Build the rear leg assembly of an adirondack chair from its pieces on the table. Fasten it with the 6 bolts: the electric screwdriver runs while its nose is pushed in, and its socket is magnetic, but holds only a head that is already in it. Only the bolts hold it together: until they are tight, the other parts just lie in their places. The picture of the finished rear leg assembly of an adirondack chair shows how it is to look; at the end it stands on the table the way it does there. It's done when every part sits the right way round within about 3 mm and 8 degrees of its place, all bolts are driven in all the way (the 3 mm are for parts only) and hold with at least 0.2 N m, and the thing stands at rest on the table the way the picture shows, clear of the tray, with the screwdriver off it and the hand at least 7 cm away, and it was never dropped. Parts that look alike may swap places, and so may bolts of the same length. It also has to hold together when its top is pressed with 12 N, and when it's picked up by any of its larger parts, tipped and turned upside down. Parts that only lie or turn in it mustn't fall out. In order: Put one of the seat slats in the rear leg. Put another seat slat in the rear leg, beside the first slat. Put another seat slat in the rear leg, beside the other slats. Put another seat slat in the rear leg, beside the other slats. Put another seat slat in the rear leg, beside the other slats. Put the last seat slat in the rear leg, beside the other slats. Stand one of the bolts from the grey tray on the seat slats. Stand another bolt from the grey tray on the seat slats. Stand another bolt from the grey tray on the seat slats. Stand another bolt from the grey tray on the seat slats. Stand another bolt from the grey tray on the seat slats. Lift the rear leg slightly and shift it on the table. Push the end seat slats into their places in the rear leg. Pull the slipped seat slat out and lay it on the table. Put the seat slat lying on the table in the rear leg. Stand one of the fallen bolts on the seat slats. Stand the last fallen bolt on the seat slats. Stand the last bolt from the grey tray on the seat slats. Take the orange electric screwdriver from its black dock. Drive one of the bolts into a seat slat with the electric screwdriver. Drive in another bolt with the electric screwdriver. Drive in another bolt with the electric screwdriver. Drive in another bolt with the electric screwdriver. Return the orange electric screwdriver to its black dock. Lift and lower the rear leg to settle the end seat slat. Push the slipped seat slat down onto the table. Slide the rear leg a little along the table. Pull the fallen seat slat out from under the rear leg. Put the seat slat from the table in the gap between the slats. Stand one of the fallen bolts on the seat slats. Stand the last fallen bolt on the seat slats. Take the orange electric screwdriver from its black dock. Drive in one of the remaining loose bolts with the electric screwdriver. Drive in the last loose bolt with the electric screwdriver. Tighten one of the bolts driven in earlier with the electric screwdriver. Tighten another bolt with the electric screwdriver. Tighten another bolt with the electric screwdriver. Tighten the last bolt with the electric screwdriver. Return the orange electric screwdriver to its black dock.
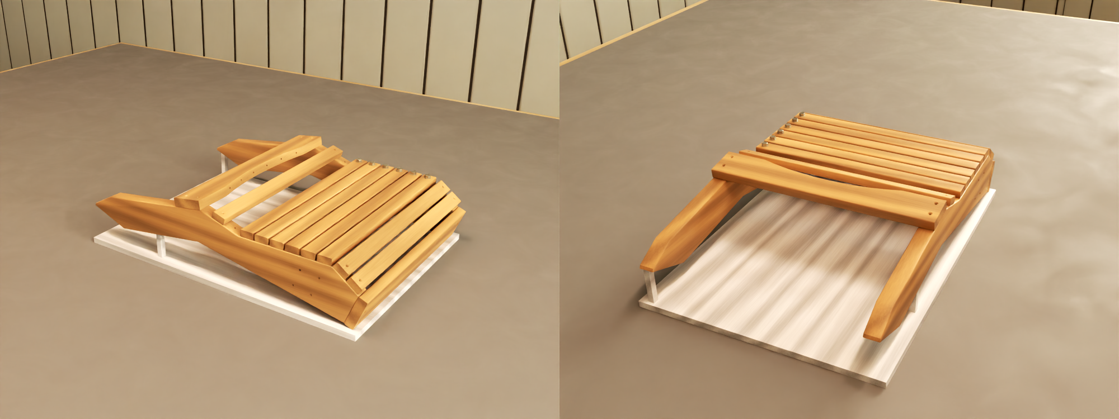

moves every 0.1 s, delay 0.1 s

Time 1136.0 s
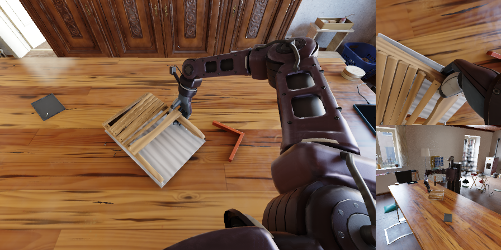C554 R484619347430549448542587525000t513534602i518548606m504545604r490556602l478574591e556551326 E476553

R501502502
R502501502499501501500
R503501501499501501500
R502500501499501501500
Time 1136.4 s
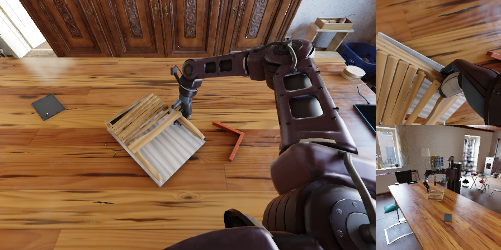C554 R485620348430549449544587523000t513534602i518548606m504546604r490555602l478574591e555552326 E476553

hold
R500498499
hold
hold
